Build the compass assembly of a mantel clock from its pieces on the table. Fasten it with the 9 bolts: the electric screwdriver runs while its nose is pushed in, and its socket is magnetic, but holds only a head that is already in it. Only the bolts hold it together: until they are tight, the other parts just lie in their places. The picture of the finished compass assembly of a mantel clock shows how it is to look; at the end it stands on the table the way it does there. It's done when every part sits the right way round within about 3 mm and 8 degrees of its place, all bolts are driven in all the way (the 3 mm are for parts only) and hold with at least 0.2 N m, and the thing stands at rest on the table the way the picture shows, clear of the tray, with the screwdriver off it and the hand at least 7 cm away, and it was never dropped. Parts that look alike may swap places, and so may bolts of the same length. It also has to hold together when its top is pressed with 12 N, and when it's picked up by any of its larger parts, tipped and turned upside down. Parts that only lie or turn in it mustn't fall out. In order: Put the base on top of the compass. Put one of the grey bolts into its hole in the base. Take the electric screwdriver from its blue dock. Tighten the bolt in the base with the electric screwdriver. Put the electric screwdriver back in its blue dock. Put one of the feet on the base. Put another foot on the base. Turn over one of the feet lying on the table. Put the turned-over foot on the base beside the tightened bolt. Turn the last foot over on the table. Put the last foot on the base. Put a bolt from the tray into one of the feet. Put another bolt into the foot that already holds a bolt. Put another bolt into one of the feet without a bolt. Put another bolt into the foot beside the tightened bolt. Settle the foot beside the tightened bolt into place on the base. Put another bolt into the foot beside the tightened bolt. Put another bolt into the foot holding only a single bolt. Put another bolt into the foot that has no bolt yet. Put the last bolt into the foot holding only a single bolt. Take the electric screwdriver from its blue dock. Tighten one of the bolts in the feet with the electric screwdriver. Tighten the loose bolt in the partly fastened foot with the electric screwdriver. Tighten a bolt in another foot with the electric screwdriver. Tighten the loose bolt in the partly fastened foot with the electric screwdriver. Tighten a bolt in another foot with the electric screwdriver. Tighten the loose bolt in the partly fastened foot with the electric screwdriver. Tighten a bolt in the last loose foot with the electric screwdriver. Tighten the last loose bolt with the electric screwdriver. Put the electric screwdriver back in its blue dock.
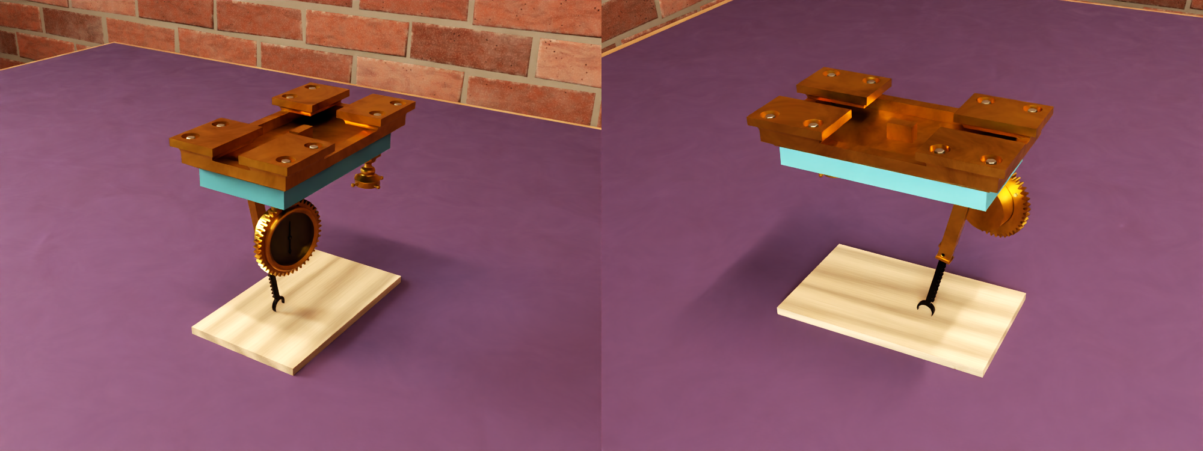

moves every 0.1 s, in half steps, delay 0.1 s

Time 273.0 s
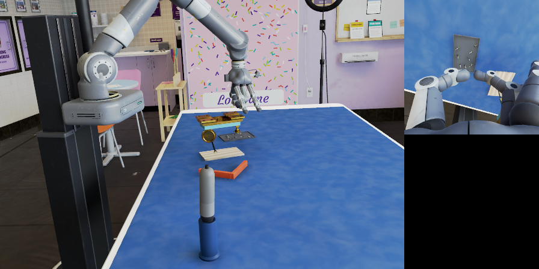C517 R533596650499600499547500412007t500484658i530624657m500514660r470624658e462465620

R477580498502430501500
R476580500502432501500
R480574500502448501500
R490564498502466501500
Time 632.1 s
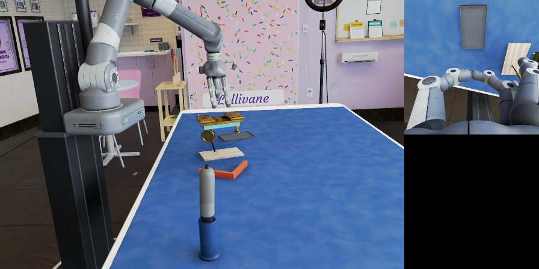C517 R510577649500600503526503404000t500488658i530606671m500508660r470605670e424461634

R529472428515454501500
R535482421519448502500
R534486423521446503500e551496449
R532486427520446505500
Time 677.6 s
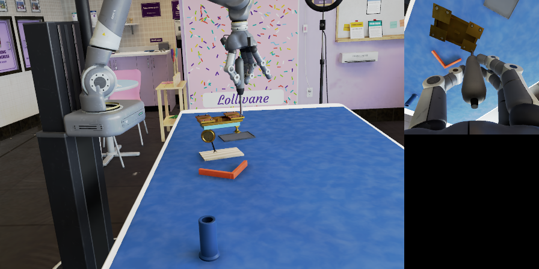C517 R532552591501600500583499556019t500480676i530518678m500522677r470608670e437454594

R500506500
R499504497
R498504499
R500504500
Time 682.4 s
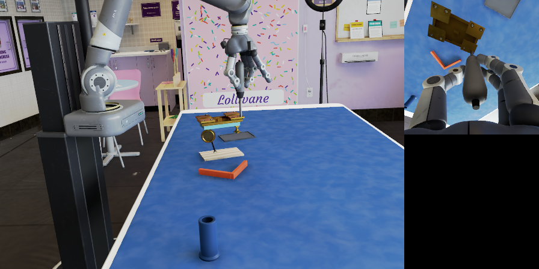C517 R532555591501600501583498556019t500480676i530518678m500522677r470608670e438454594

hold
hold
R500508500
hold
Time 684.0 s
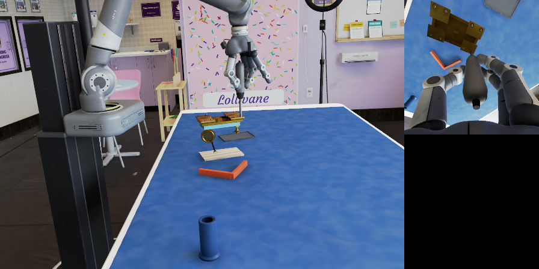C517 R532556591501600501583498556019t500480676i530518678m500522677r470608670e438455594

R498508499
hold
R498508499m500477490
hold
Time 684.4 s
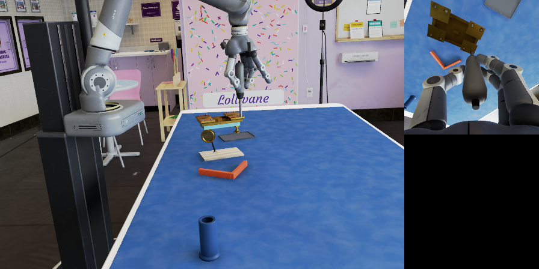C517 R532556591502600501582498557019t500480676i530518677m500522677r470608670e438454594

hold
hold
hold
hold
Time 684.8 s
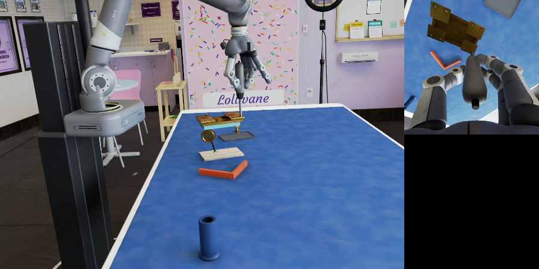C517 R532556591502600501583498556018t500480676i530518677m500522677r470608670e438454594

hold
hold
R500506500
R500500500
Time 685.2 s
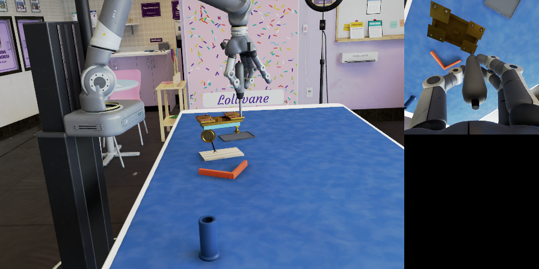C517 R532556591502600501583498556018t500480676i530518677m500522677r470608670e438454594

R500490500
R501474503
R499462511
R492464536
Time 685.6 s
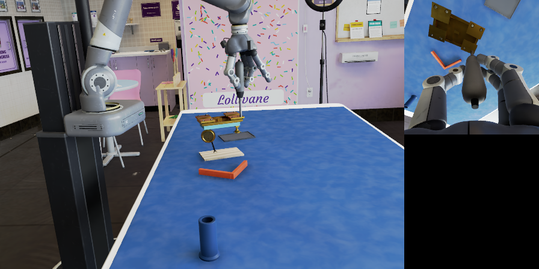C517 R532552591501600501583499556019t500480676i530518678m500522677r470608670e436454594

R487480560
R487490571
R488492563
R490494544
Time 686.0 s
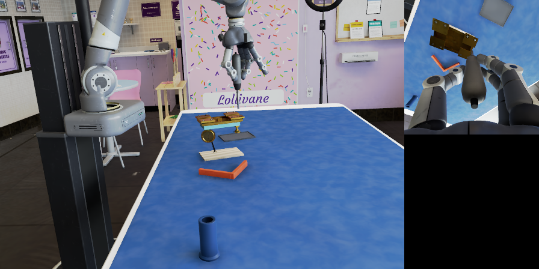C517 R530548604502600500583499556019t500480676i530518678m500522677r470608670e434453596

R493496525
hold
R497498501
hold
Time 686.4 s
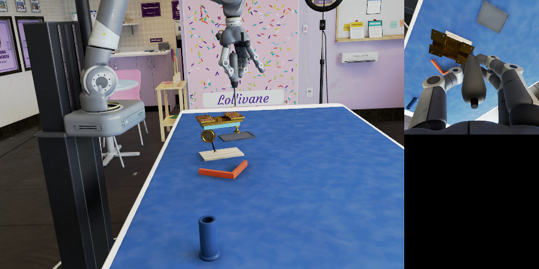C517 R528548609502600500583499556019t500480676i530518678m500522677r470608670e433453596

hold
R500498500
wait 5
R497502501
R497506501
R496508503
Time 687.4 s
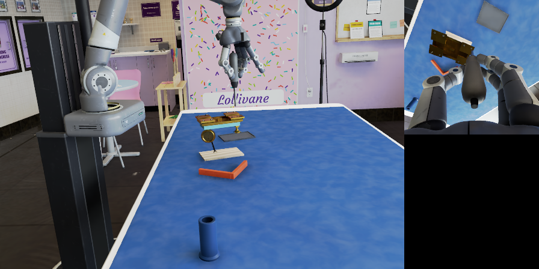C517 R528549609501600500583499556019t500480676i530518678m500522677r470608670e433453596

R497508505502500501500
R496508505
R496508500
R497506501
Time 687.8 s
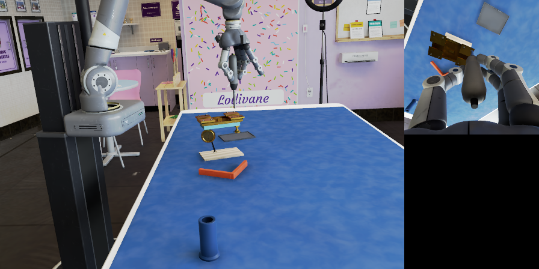C517 R528551610501600501583499556019t500480676i530518678m500522677r470608670e433453596

R497506501
R500508500
R500506500
R501504498
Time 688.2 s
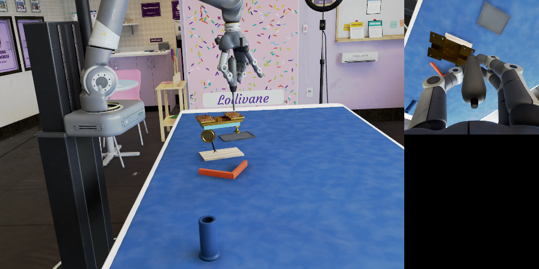C517 R527553610501600501583499556019t500480676i530518678m500522677r470608670e434453597

R499504497
R498506499
R500506500499500502500
hold
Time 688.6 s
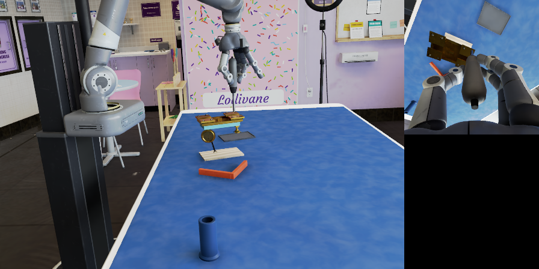C517 R527553610501600501583499556018t500480676i530518677m500522677r470608670e434453597

hold
hold
hold
hold
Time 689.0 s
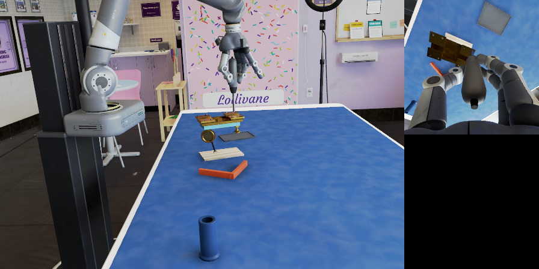C517 R527553610500600501583499556018t500480676i530518677m500522677r470608670e434453597

R499504502
R499506502
hold
hold
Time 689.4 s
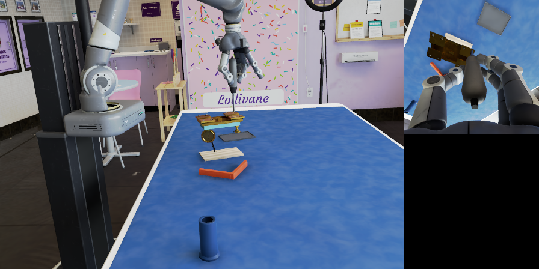C517 R527553610500600501583499556018t500480676i530518677m500522677r470608670e435453597

R500506500
hold
hold
hold
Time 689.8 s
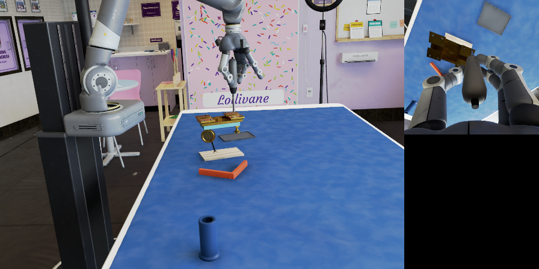C517 R527554610500600501583499556018t500480676i530518677m500522677r470608670e435454597

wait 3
R498506499
hold
Rm500478491
R499506502
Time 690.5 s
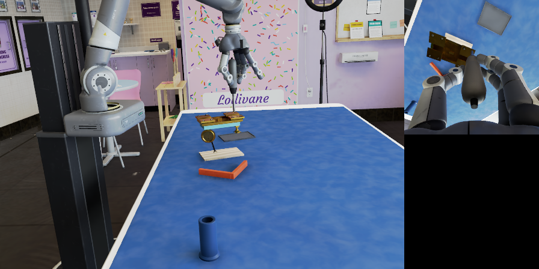C517 R527554610500600501583499556018t500480676i530518677m500522677r470608670e435453597

hold
hold
hold
R500508500
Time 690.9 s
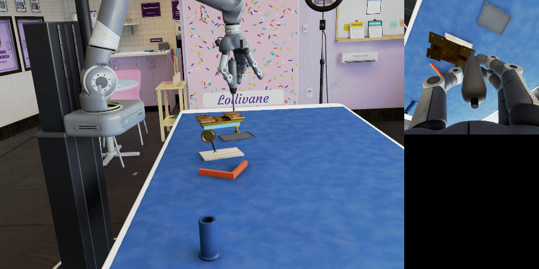C517 R527554610500600501583499556018t500480676i530518677m500522677r470608670e435453597

hold
hold
hold
R499508502
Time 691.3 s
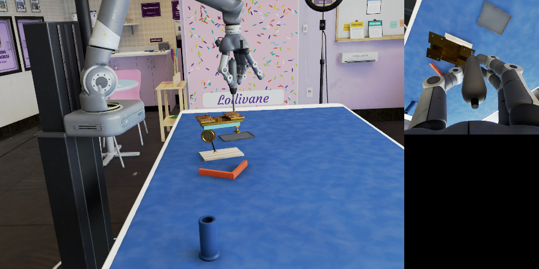C517 R527554610500600501583499556018t500480676i530518677m500522677r470608670e435454597

hold
hold
hold
R498508499
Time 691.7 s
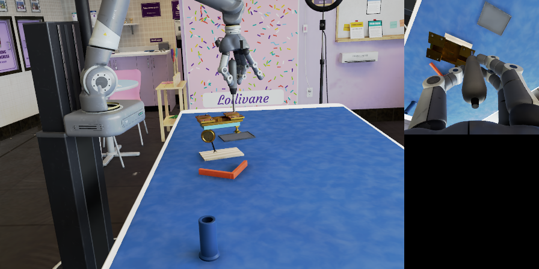C517 R527555610500600501583499556018t500480676i530518677m500522677r470608670e435454597

hold
R499508497
hold
hold
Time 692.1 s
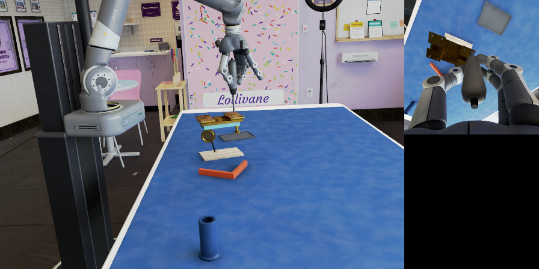C517 R527555610500600501583499556018t500480676i530518677m500522677r470608670e435454597

R500508500
R500508500500500500500
hold
R500508500
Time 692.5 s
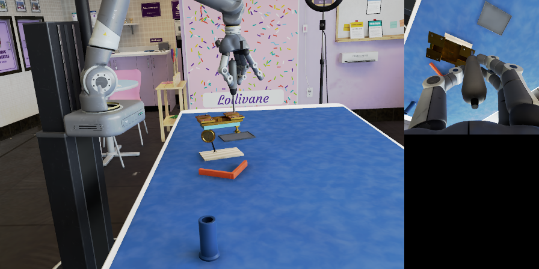C517 R527555610501600501583499556018t500480676i530518677m500522677r470608670e435454597

hold
R500510500
hold
R499508502
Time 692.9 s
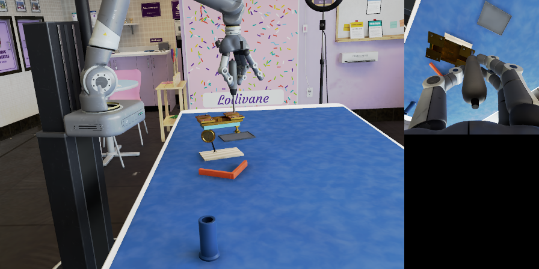C517 R527555610501600501583499556018t500480676i530518677m500522677r470608670e435454597

R499508502
R499510502
R500510500
hold
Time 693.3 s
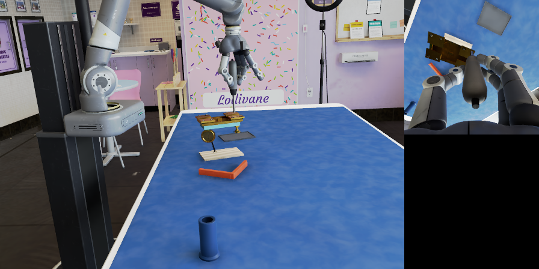C517 R527555610501600501583499556018t500480676i530518677m500522677r470608670e435454597

hold
hold
hold
hold
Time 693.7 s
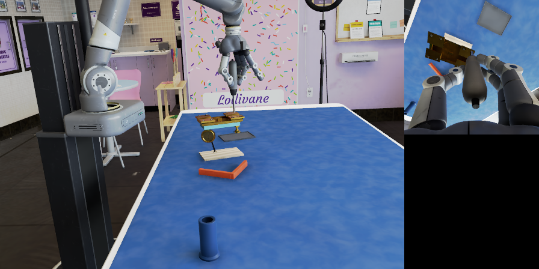C517 R527555610501600501583499556018t500480676i530518677m500522677r470608670e435454597

hold
hold
hold
hold
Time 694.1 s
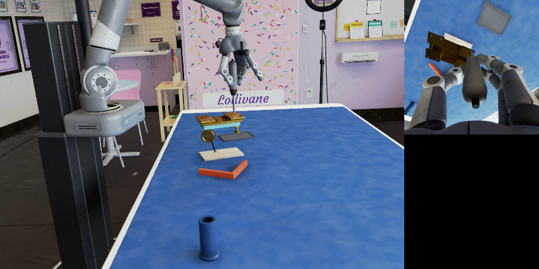C517 R527556610501600501583499556018t500480676i530518677m500522677r470608670e435454597

hold
hold
hold
hold
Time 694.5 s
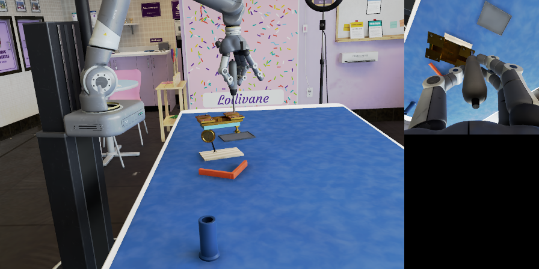C517 R527556610501600501583499556018t500480676i530518677m500522677r470608670e435454597

hold
hold
R498508499
hold
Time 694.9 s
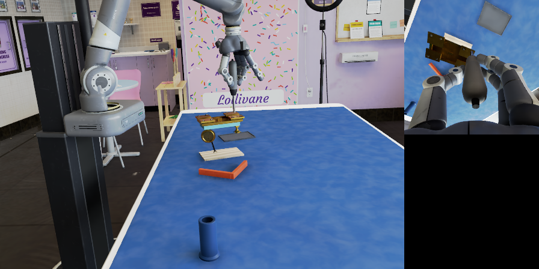C517 R527556610501600501583499556018t500480676i530518677m500522677r470608670e435454597

hold
Ri500486495
Ri500484494
hold
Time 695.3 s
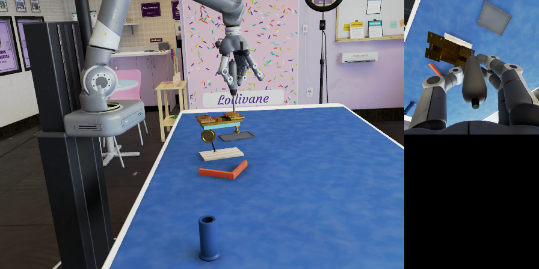C517 R527556610501600501583499556018t500480676i530518678m500522677r470608670e435454597

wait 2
R500504500
R498500499
R498492499
R499482497
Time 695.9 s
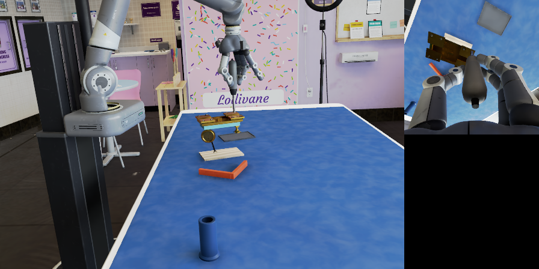C517 R527555610500600501583499556018t500480676i530518678m500522677r470608670e435454597

R494470495t500522491
R478462490
R468470487
R468482487
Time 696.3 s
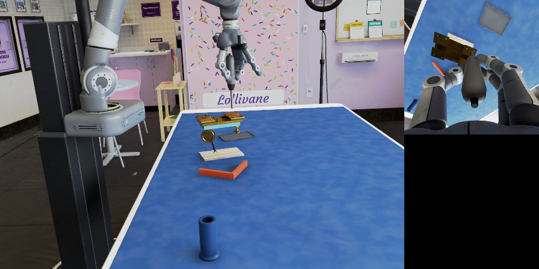C517 R523549608501600501583499556018t500480676i530518678m500522677r470608670e429452594

R476492489
hold
hold
hold
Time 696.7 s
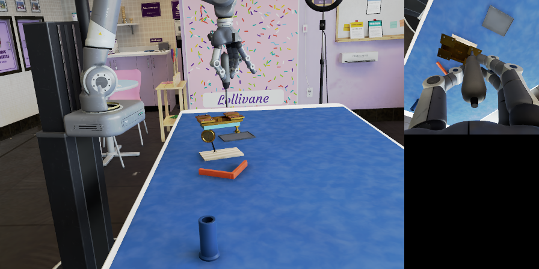C517 R520548607501600501583499556018t500480676i530518678m500522677r470608670e426451593

hold
R498498499
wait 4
R499500502
R499504502
R499508502
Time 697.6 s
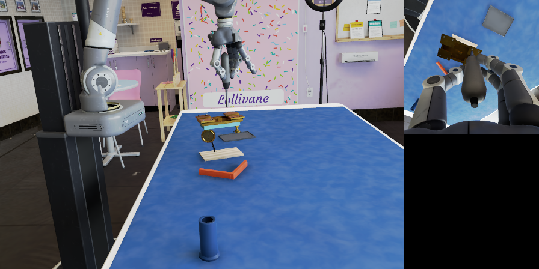C517 R520548607501600501583499556018t500480676i530518678m500521677r470608670e426451593

R499508502502500501500
R496508503
R496508503
R498508504
